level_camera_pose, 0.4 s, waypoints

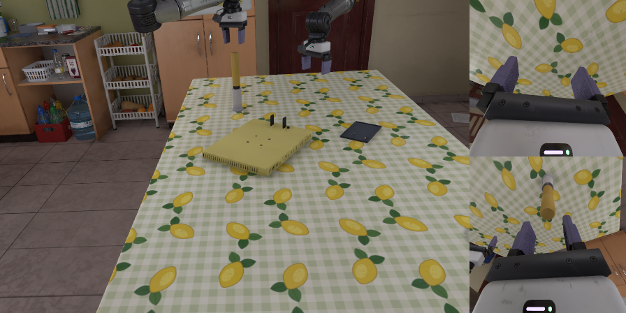R -19 286 1503, 0 100 0, -92 0 39, 50. L 297 407 1479, 0 100 0, -57 0 82, 94. Base. Camera 571, -3 47 88, 100 6 0
R495571626500600500408500539050 L574602620500600500443500582094 B500500500

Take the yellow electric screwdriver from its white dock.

R495571625500600500408500539050 L574602619500600500443500582094 B502499499
